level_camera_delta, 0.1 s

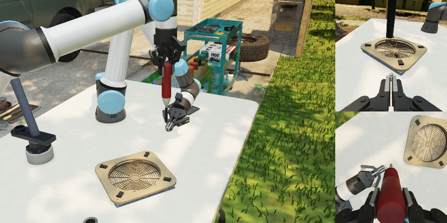R -1 377 1118, 1 100 -2, -80 0 -60, 35. L 16 640 1171, -39 28 -88, -92 -8 39, 2. Camera 732, 0 44 90, 100 -1 0

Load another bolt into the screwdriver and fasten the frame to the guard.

R500498500500500500490 L493499479489500496498
